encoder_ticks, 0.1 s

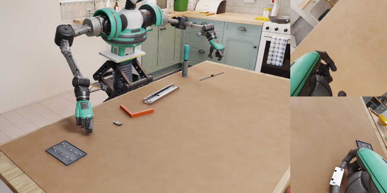R joints 6 88 -28 75 74 -27 32, 437 -667 9, -2 -3 -100, 86 -52 0, 22, tips 17 21 106, 17 72 108, 6 45 63, -10 43 56, -22 42 51. L joints 39 76 -32 111 69 -57 16, 518 333 142, 0 0 -100, -97 25 0, 29, tips 16 -17 107, 16 -77 108, 7 -44 74, -10 -40 66, -21 -39 60. Torso joints 228. Base. Camera 1334 -1307 658, -60 69 -41, 75 66 1
2119,3053,1727,2901,2888,1743,2408,22,17,21,106,17,72,108,6,45,63,-10,43,56,-22,42,51,2488,2911,1682,3306,2833,1394,2227,29,16,-17,107,16,-77,108,7,-44,74,-10,-40,66,-21,-39,60,228,0,0,2048

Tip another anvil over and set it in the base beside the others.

2144,3031,1737,2942,2669,1642,2525,6,17,31,103,18,61,104,6,44,63,-11,43,56,-21,42,51,2488,2911,1682,3306,2834,1395,2227,29,16,-17,107,17,-77,108,6,-44,74,-10,-40,66,-21,-40,60,228,0,0,2048
